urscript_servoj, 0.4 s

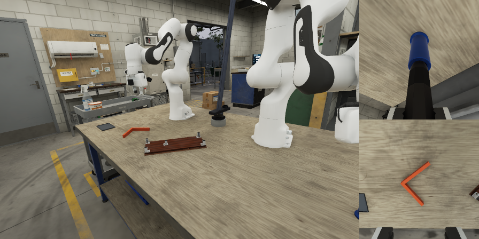R joints -2 -33 8 160 5 53 1, 400 -329 1028, 0 0 -100, 0 100 0, 55. L joints -42 -3 -8 155 1 13 -4, 355 716 942, 19 21 -96, -74 68 0, 28. Camera 923 667 1168, -62 -72 -30, -74 67 -7
servoj([-0.0389, -0.5720, 0.1369, 2.7952, 0.0860, 0.9199, 0.0234]) # right
rq_move(81) # right
servoj([-0.7288, -0.0578, -0.1473, 2.6996, 0.0194, 0.2208, -0.0674]) # left
rq_move(165) # left

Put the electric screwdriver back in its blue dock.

servoj([-0.7254, -0.0492, -0.1485, 2.6985, 0.0315, 0.2195, -0.0770]) # left
rq_move(255) # left
